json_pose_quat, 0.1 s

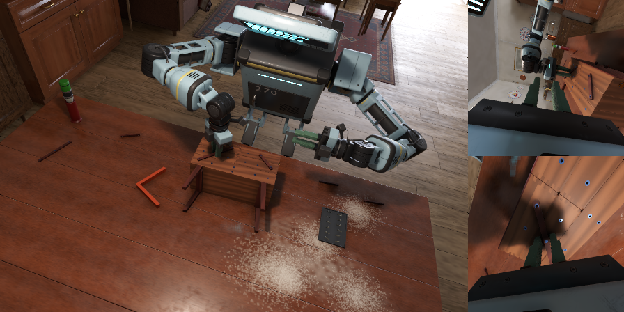R 477 -141 163, 0 -1 -100, 67 74 -1, 18. L 431 120 294, 0 -100 -1, 0 1 -100, 24. Base. Camera 1270 92 1019, -67 -14 -73, -30 95 9
{"right": {"position": [0.477, -0.141, 0.163], "rotation": [0.002, 0.362, 0.932, -0.004], "gripper": 0.018}, "left": {"position": [0.431, 0.120, 0.294], "rotation": [0.000, -0.002, -0.709, 0.705], "gripper": 0.024}, "base": [0.000, 0.000, 0.000]}

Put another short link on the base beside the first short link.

{"right": {"position": [0.477, -0.140, 0.167]}, "left": {"rotation": [-0.001, -0.003, -0.709, 0.705]}}
